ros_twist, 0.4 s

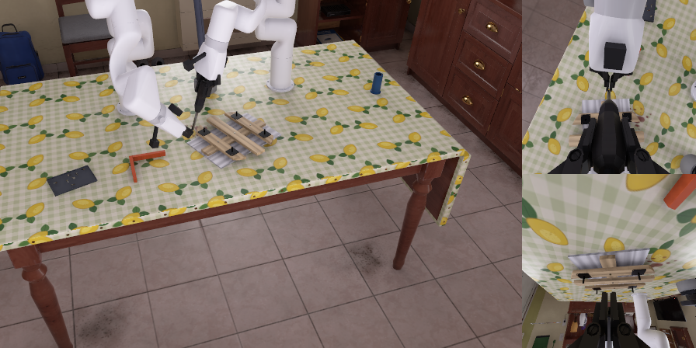R 478 -180 896, -22 62 -75, -95 -31 2, 3. L 455 -103 1047, 9 -33 -94, -92 -40 5, 31. Camera 1942 -414 1961, -72 25 -65, 31 95 3

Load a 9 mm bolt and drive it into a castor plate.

right_twist: {linear: {x: 0.015, y: -0.056, z: 0.002}, angular: {x: -0.03, y: 0.00, z: 0.01}}
right_gripper: {position: 0.009}
left_twist: {linear: {x: 0.000, y: 0.000, z: 0.000}, angular: {x: 0.00, y: 0.00, z: 0.00}}
left_gripper: {position: 0.000}
